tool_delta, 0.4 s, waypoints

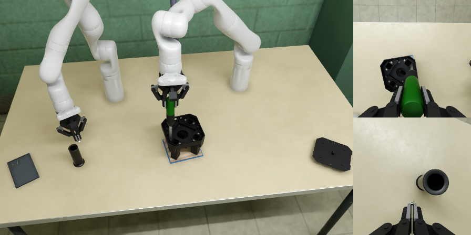R -427 1018 847, 14 97 -21, -84 1 -54, 2. L -28 788 816, -2 100 -1, -99 -2 -11, 31. Camera 1121, 0 73 68, 100 1 0

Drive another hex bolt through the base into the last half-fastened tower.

R509451507511516467498 L500500500500500500490
